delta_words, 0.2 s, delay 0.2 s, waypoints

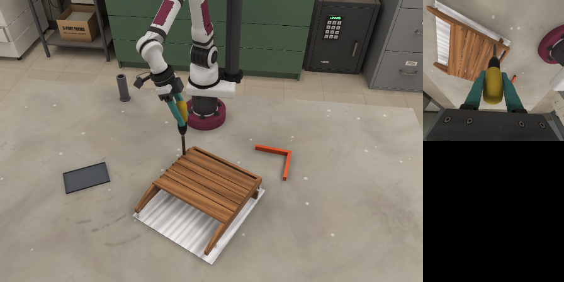R -89 754 897, 33 94 -8, 22 1 98, 35. Camera 997, 0 69 72, 100 0 0

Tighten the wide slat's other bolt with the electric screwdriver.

R down 3 away 1 tipaway 0 close 10
